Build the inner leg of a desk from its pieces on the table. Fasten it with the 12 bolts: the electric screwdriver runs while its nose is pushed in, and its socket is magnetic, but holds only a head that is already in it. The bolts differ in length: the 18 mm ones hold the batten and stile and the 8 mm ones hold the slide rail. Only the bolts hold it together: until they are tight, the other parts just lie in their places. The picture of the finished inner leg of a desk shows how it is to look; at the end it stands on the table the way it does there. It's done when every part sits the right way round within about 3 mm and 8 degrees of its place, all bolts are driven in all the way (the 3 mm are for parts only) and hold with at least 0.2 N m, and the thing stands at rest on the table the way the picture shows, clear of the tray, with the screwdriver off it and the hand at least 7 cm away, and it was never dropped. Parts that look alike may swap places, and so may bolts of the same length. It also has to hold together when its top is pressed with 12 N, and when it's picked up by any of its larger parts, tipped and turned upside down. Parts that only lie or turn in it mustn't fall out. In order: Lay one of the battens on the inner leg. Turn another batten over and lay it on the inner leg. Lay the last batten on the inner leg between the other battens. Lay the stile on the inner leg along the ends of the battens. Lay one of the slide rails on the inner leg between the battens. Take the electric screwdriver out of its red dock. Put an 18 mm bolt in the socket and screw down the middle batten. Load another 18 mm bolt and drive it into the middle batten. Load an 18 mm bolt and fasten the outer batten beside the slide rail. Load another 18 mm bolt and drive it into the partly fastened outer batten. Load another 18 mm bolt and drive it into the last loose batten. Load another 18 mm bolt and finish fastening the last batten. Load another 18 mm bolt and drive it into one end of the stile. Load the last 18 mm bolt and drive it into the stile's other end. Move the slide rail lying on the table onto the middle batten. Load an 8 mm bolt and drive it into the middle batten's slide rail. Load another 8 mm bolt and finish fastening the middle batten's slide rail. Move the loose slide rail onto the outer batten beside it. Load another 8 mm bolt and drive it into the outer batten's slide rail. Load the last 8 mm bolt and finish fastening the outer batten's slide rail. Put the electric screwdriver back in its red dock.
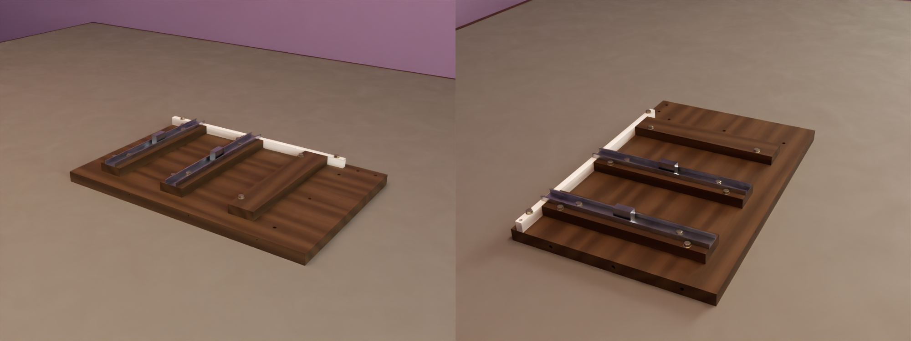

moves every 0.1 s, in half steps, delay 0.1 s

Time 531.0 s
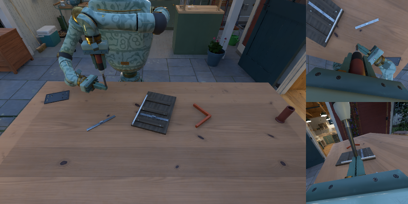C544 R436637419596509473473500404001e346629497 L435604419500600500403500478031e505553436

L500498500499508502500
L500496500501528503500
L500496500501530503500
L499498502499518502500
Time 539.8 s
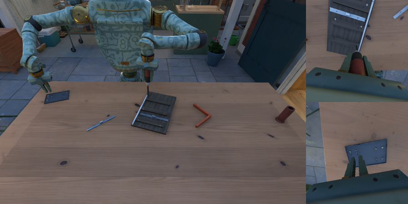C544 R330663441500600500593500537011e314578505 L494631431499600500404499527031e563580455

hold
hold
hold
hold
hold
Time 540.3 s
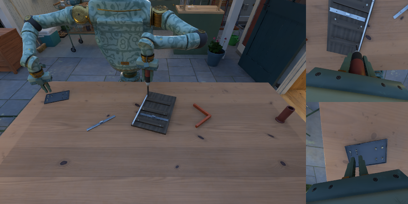C544 R330663441500600500593500537011e314578505 L494631431499600500404499527031e563580455

hold
hold
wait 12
L501502498
L500508496
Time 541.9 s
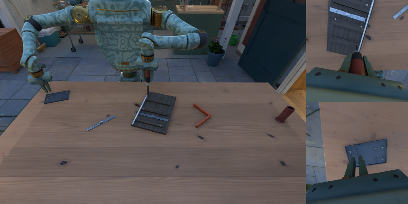C544 R330663441500600500593500537011e314578505 L494631430499600500404499527031e563580455

L500512496
L501512498
L500506500
L500502500
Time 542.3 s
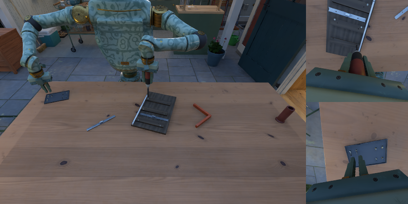C544 R330663441500600500593500537011e314578505 L494634430499600500404499527031e563582455

L500502500
L502504501
L502504501
L500502500
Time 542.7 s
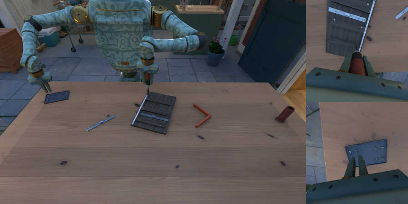C544 R330663441500600500593500537011e314578505 L494635430499600500404499527031e563583455

L500502500
hold
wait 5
L499500502
L500502500
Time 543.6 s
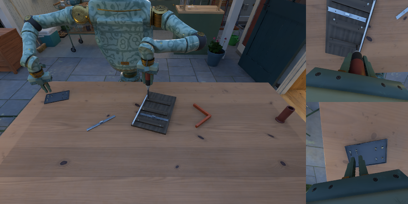C544 R330663441500600500593500537011e314578505 L494636429499600500404499527031e562583455

L502506501
L501508503
L501508503
L499504502
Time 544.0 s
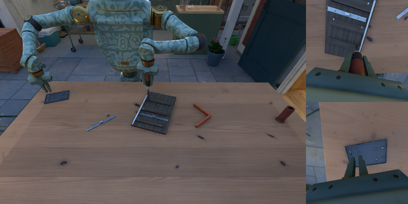C544 R330663441500600500593500537011e314578505 L494637430499600500404499527031e563584455

L500506500500502500500
hold
L502504501
hold
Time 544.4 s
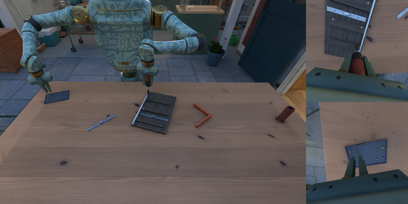C544 R330663441500600500593500537011e314578505 L494638430499600500404499527031e563585455

hold
hold
hold
L500506500
L500508500
